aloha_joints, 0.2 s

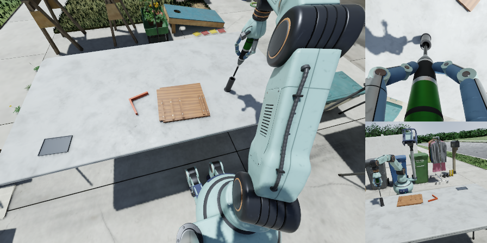R joints 25 33 52 4 84 -25, 546 -252 266, 1 -2 -100, 100 -1 1, 27, tips 0 -22 146, 17 10 147, -20 13 146. Torso joints 180. Base. Head -14 62. Camera 41 194 650, 46 -11 -88, -24 -97 0
[0.442, 0.580, 0.911, 0.075, 1.462, -0.429, 0.19, 0.000, -0.022, 0.146, 0.017, 0.010, 0.147, -0.020, 0.013, 0.146, 0.180, 0.000, 0.000, 0.000, -0.245, 1.081]

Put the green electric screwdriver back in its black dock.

[0.442, 0.576, 0.936, 0.074, 1.441, -0.430, 0.09, 0.000, 0.007, 0.129, -0.017, -0.010, 0.120, 0.014, -0.009, 0.120, 0.180, 0.000, 0.000, 0.000, -0.247, 1.079]
